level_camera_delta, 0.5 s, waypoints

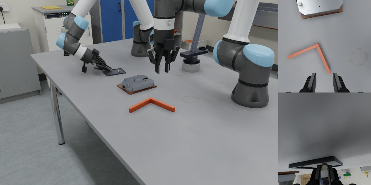R -183 469 1287, 80 59 11, -6 -10 99, 13. L 90 326 903, 0 100 0, 92 0 40, 31. Camera 498, 0 44 90, 100 1 0

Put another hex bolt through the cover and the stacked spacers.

R507452493499499506487 L500500500500500500501
